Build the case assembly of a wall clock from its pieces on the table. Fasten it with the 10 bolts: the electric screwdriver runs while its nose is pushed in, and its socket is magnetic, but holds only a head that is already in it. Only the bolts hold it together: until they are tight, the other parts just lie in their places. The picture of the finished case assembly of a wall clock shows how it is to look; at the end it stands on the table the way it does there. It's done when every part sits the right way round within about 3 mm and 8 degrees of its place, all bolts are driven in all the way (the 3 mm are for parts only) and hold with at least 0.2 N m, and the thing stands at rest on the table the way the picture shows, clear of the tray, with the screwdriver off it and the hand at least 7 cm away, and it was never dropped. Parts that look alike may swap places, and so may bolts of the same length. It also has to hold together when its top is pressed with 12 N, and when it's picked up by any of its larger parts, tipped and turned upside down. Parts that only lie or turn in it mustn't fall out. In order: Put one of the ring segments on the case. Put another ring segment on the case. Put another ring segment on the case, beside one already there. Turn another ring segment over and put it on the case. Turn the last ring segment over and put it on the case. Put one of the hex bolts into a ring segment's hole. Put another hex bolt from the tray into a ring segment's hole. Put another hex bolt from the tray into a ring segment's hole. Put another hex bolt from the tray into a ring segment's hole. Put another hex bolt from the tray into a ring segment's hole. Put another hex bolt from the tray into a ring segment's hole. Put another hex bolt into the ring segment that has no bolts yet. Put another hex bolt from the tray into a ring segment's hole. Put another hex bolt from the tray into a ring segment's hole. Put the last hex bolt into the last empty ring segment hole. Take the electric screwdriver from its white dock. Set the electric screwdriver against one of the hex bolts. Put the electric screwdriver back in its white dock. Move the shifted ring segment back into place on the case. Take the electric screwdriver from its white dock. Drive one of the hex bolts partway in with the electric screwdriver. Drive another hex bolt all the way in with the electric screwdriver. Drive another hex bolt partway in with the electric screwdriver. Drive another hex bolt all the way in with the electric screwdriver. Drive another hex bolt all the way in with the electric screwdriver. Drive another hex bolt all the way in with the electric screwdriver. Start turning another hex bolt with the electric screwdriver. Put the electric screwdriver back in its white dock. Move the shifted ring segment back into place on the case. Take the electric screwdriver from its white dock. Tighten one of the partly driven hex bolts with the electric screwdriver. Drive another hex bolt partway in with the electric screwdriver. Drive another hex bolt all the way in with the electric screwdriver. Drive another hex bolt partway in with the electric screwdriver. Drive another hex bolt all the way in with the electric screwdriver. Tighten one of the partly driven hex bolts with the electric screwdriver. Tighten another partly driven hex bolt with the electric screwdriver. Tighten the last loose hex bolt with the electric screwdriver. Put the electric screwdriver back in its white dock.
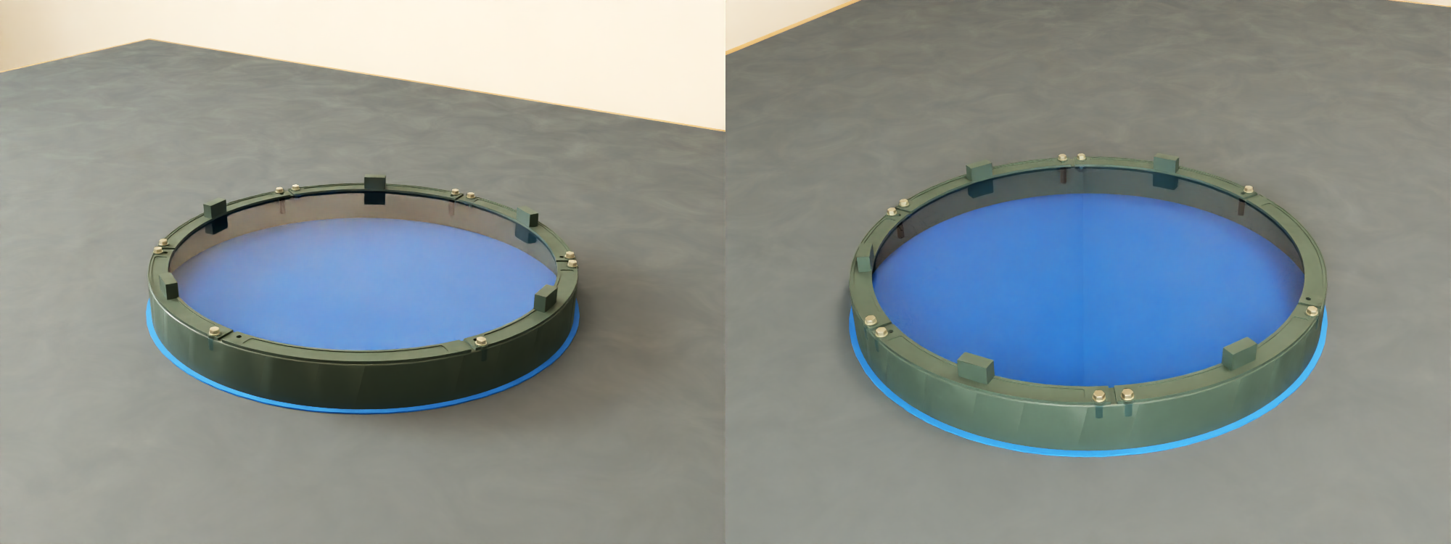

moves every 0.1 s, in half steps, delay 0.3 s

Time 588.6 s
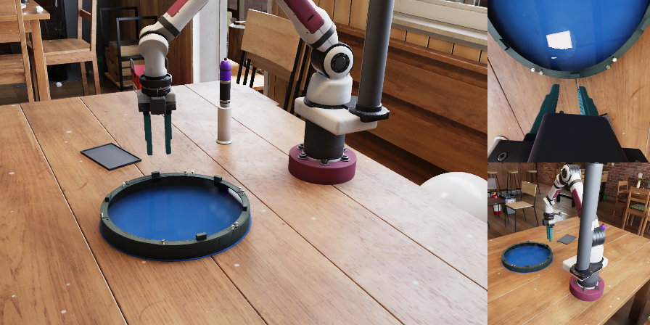C524 R454626540504600503404505472030

R498506499
R500502500500500500500
hold
R500500500
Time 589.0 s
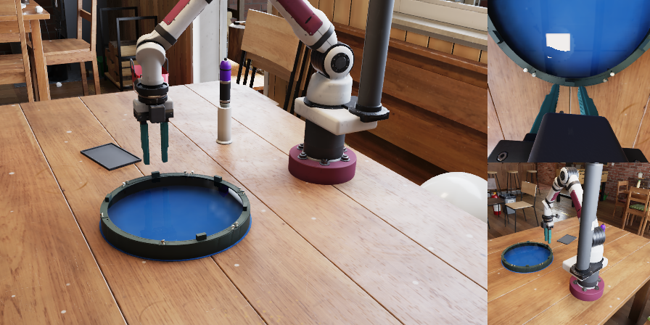C524 R453630537504600502409504459030

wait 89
R500502500
R500504500
R500512500
R498524499
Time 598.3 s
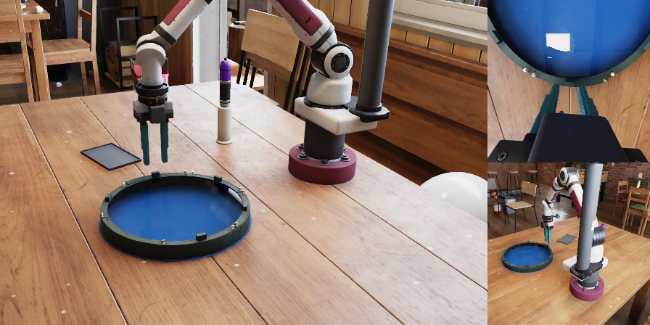C524 R453630537504600502409504459030

R498532499
R498528499
R498520499
R500512500
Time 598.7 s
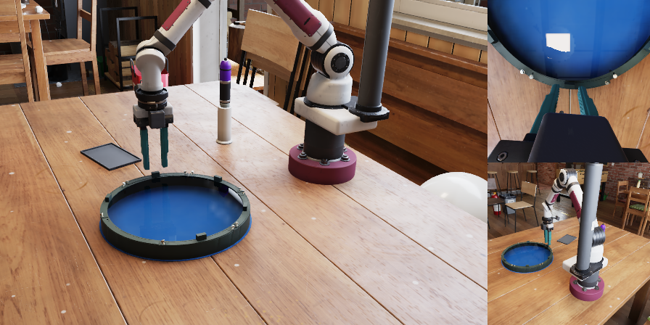C524 R452634537504600502409504459030

hold
hold
hold
R500500500500500500484
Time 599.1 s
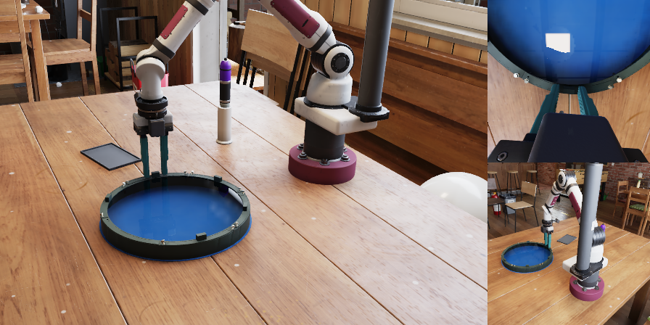C524 R452638537504600502409504459030

hold
hold
hold
hold
R500500500500500500495
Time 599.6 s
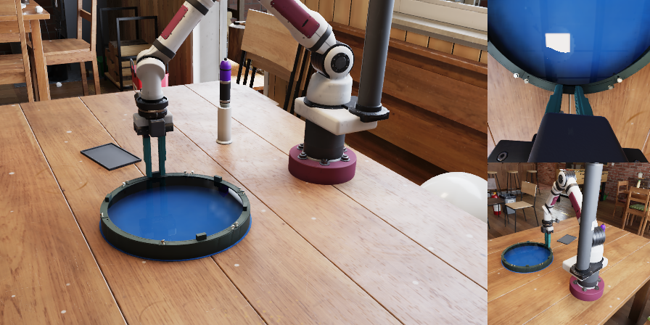C524 R452638537504600502409504459018

hold
hold
hold
hold
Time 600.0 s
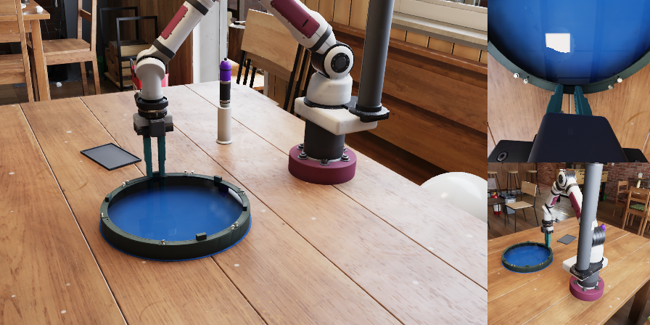C524 R452638537504600502409504459017

hold
hold
hold
hold
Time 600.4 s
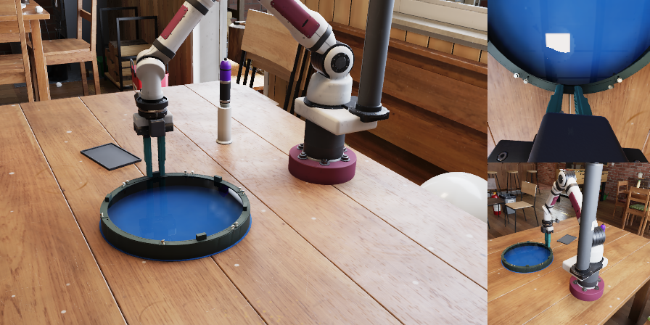C524 R452638537504600502409504459017

hold
hold
hold
hold
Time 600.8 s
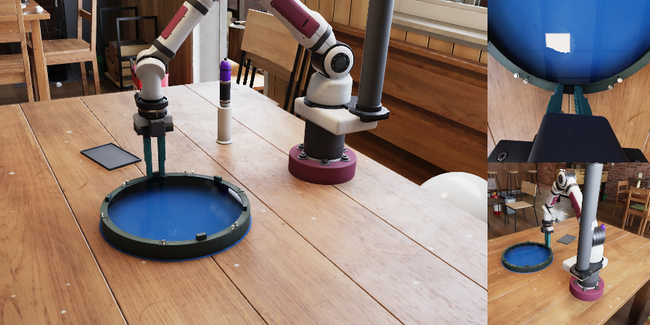C524 R452638537504600502409504459017

hold
hold
hold
hold
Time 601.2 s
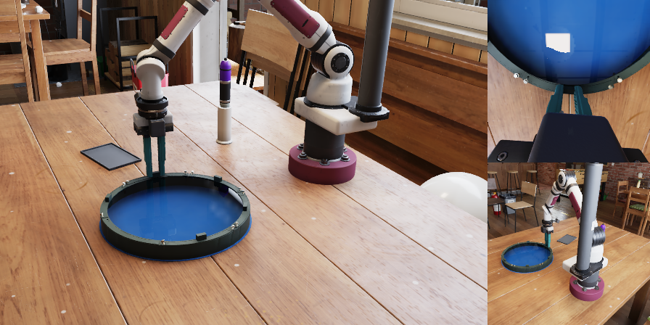C524 R452638537504600502409504459017

hold
hold
hold
hold
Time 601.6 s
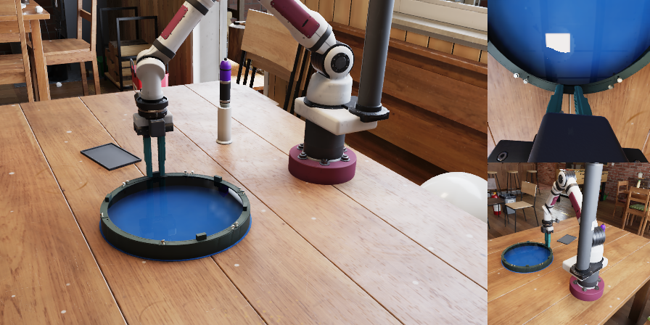C524 R452638537504600502409504459017

hold
hold
hold
hold
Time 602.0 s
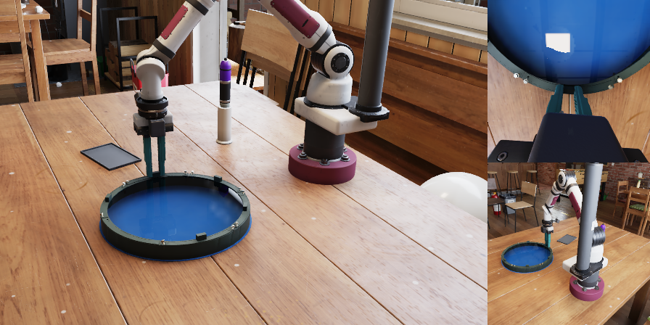C524 R452638537504600502409504459017

hold
hold
hold
hold
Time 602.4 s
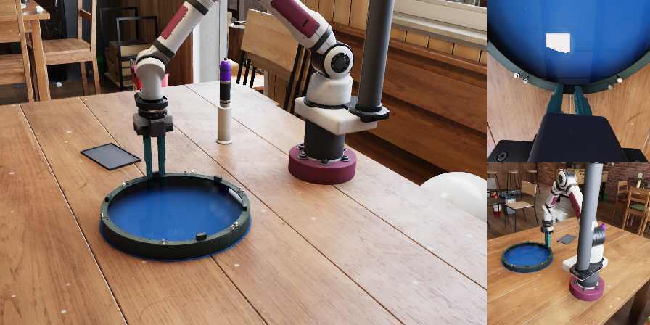C524 R452638537504600502409504459017

hold
hold
hold
hold
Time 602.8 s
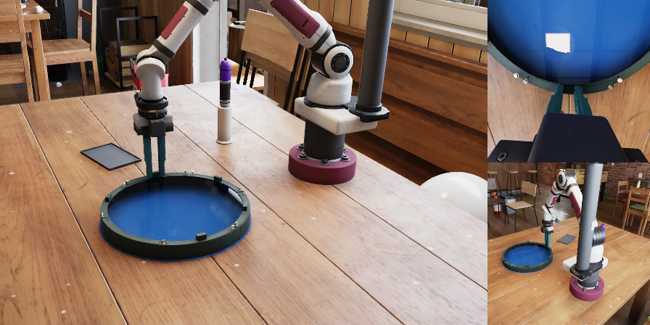C524 R452638537504600502409504459017

R500500500499500502500
R500498500498500504500
R500496500499500506500
R500494500498500508500
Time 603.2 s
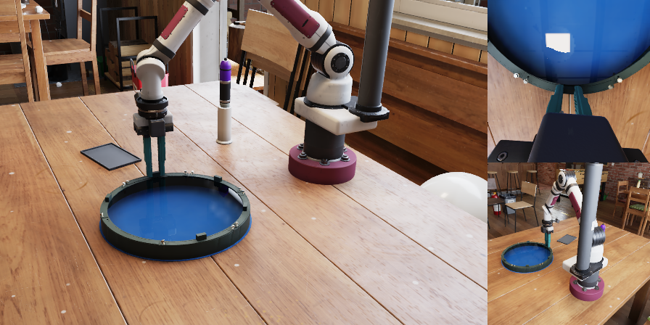C524 R452638537504600502409504459017

R500494500495498509500
R501496498496498507500
R501498498498496504500
R502500496499494502500
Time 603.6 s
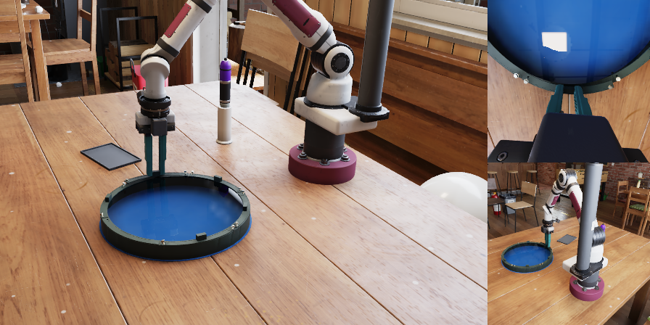C524 R452637537500600501409500459017

R502500496500494500500
R501502498501498498500
R500504500502500496500
R500504500503500495500
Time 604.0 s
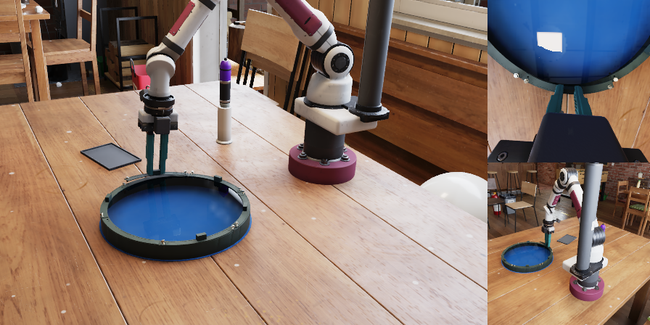C524 R452636537496600498410496456017

R498504499503500495500
R498504499503500495500
R500504500503500495500
R500504500502500496500
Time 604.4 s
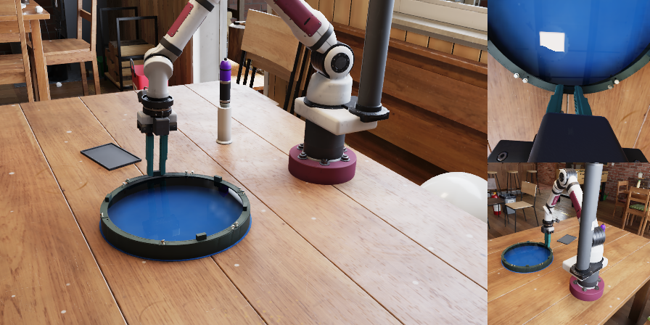C524 R453637536499600500411499455017

hold
R500500500501500498500
hold
hold
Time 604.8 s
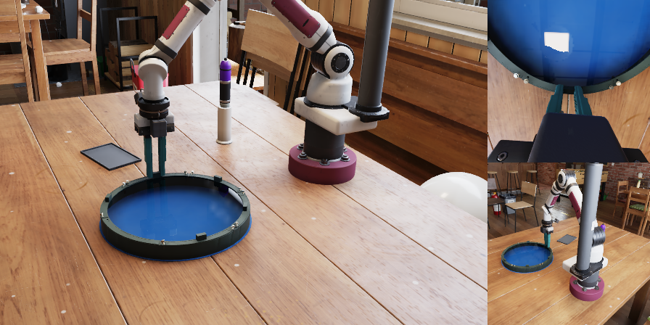C524 R452638536503600502411503455017

hold
hold
hold
hold
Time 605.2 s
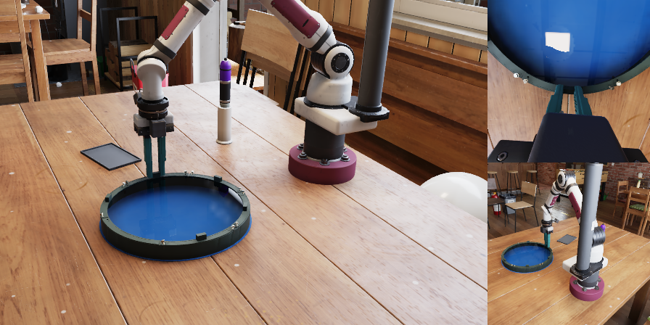C524 R452638536503600502411504455017

hold
hold
hold
hold
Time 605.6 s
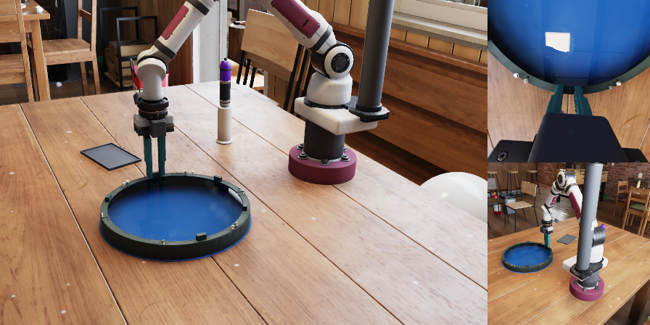C524 R452638536503600502411504456017

hold
hold
hold
hold
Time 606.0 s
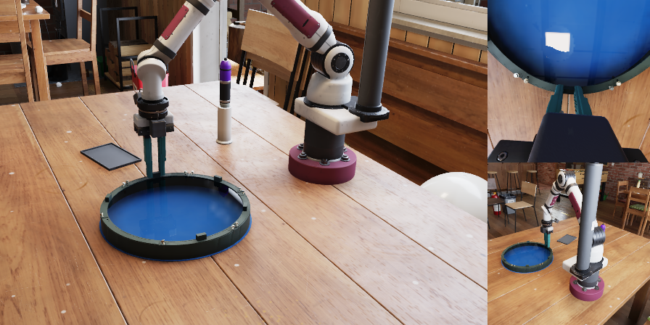C524 R452638536503600502411504456017

hold
hold
hold
hold
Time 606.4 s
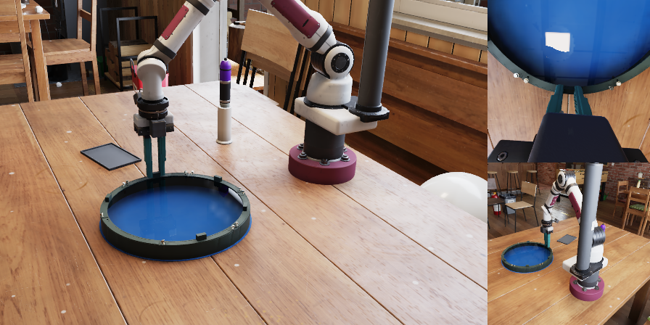C524 R452638536503600502411504456017

hold
hold
hold
hold
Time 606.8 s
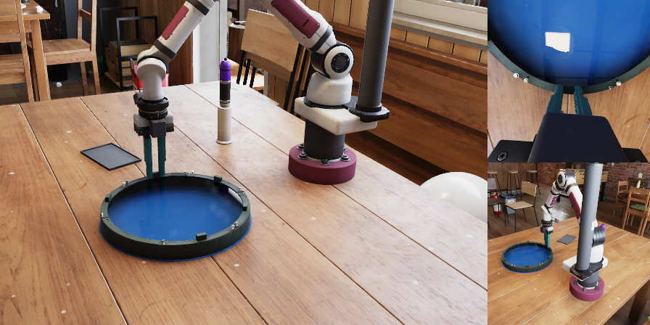C524 R452638536503600502411504456017

hold
hold
hold
hold
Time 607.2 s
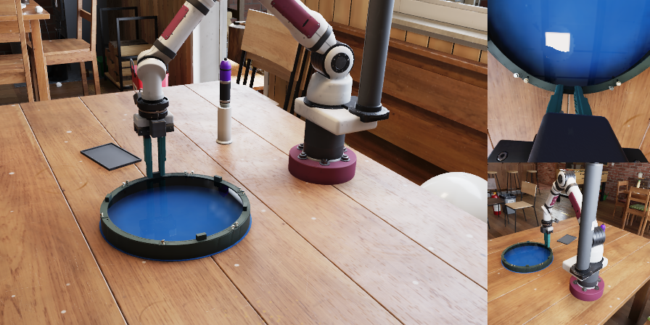C524 R452638536503600502411504456017

hold
hold
hold
hold
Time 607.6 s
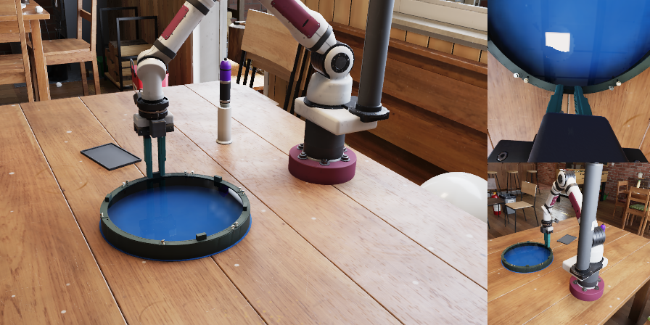C524 R452638536503600502411504456017

hold
hold
hold
hold
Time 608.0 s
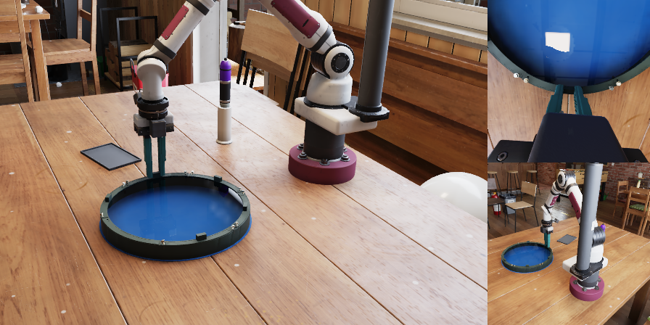C524 R452638536503600502411504456017

hold
hold
hold
hold
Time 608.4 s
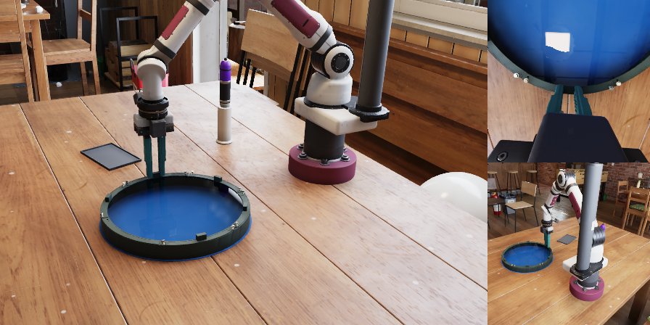C524 R452638536503600502411504456017

hold
hold
hold
hold
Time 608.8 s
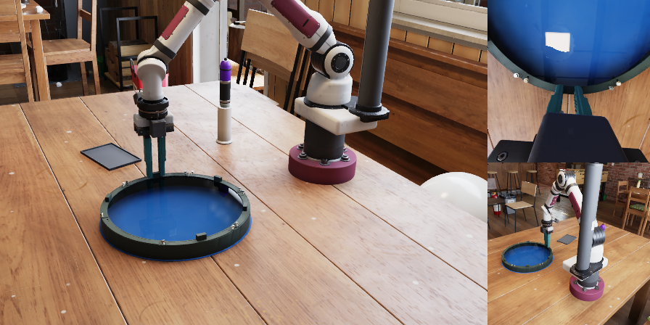C524 R452638536503600502411504456017

hold
hold
hold
hold
hold
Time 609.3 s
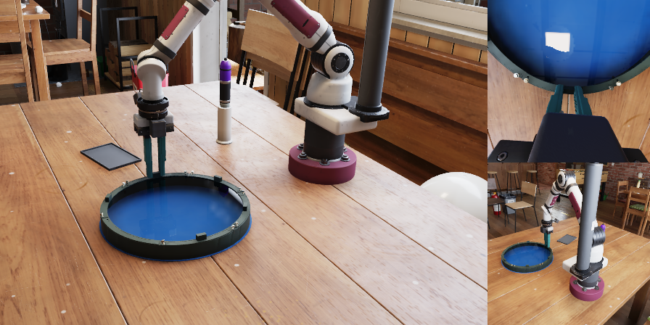C524 R452638536503600502411504456017

hold
hold
hold
hold
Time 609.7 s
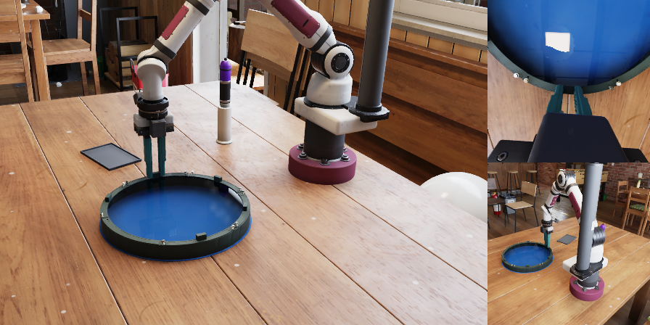C524 R452638536503600502411504456017

hold
hold
hold
hold
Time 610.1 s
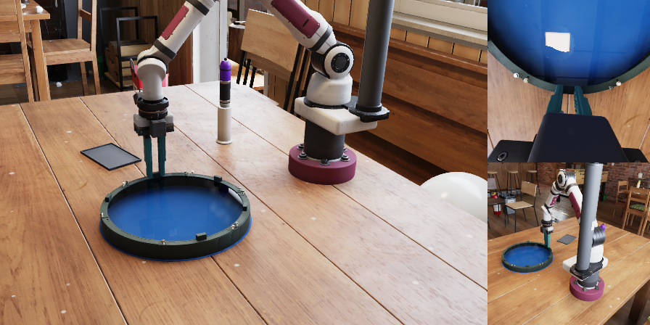C524 R452638536503600502411504456017

hold
hold
hold
hold
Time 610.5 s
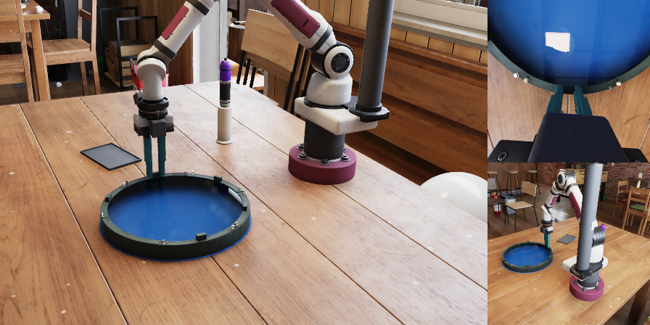C524 R452638536503600502411504456017

hold
hold
hold
hold
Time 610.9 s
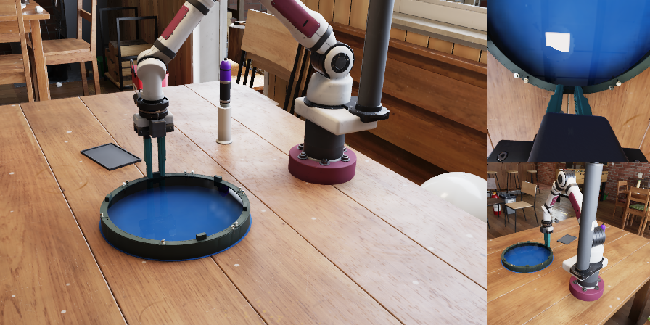C524 R452638536503600502411504456017

hold
hold
hold
hold
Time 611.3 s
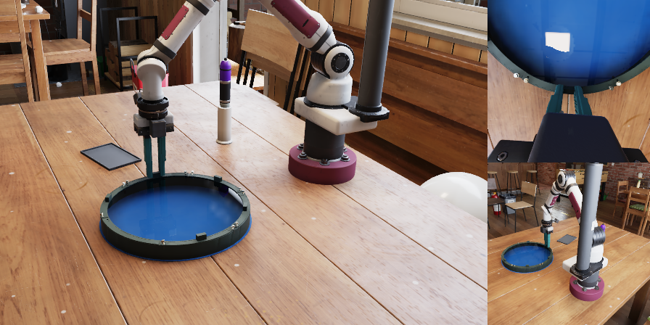C524 R452638536503600502411504456017

hold
hold
hold
hold
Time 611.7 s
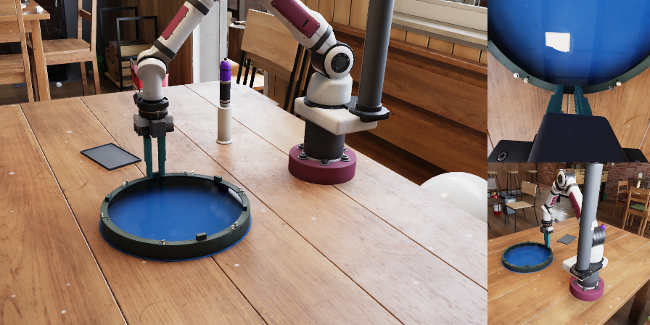C524 R452638536503600502411504456017

hold
hold
hold
hold
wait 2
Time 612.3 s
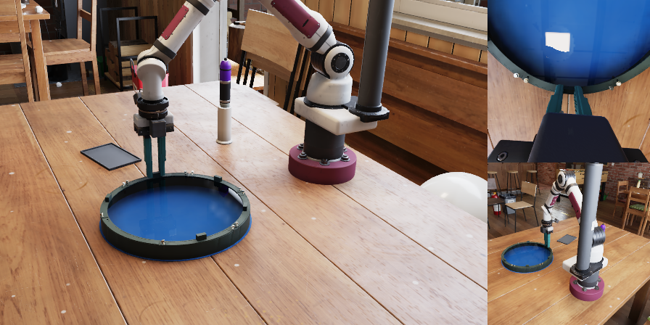C524 R452638536503600502411504456017

hold
hold
hold
hold
hold
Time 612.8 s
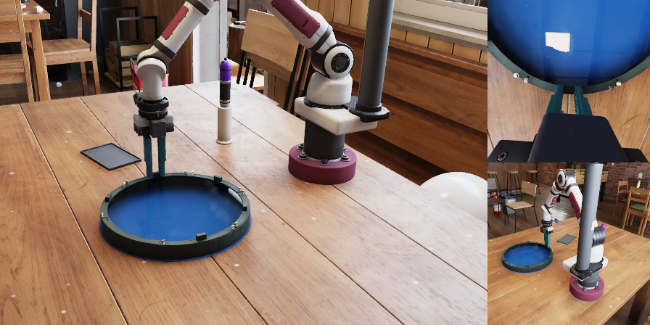C524 R452638536503600502411504456017

hold
hold
hold
hold
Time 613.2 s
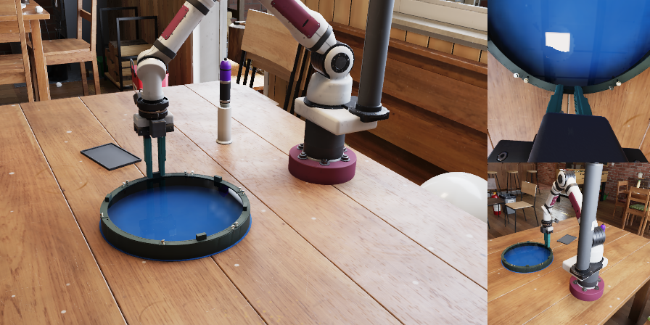C524 R452638536503600502411504456017

hold
hold
hold
hold
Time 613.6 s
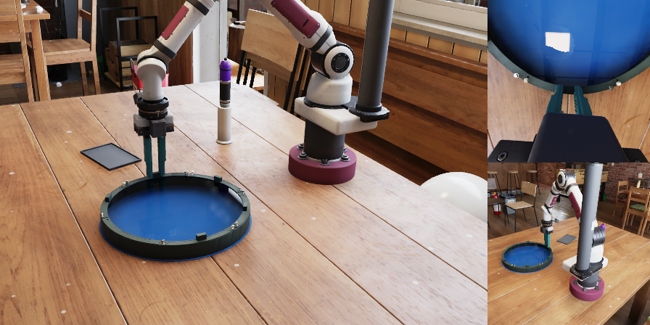C524 R452638536503600502411504456017

hold
hold
hold
hold
hold
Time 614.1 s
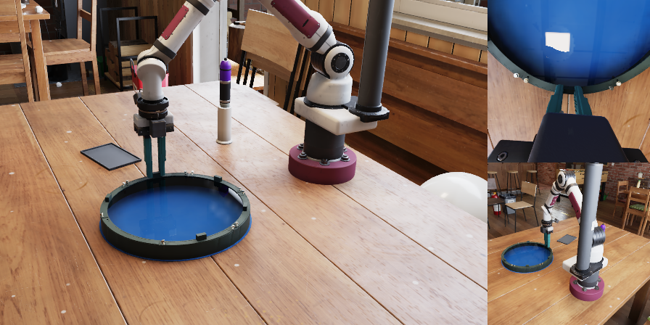C524 R452638536503600502411504456017

hold
hold
hold
hold
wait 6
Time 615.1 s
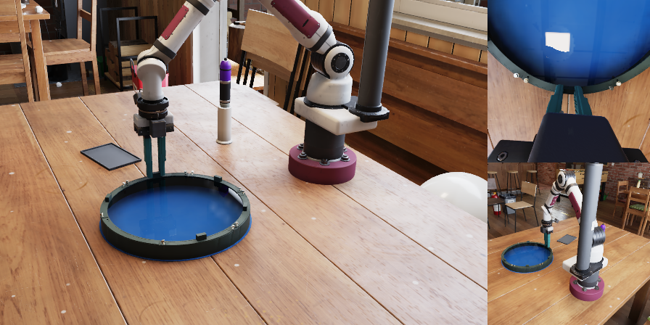C524 R452638536503600502411504456017

hold
hold
hold
hold
hold
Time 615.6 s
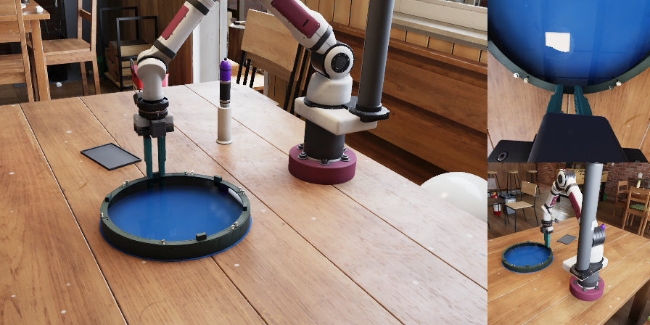C524 R452638536503600502411504456017

hold
hold
hold
hold
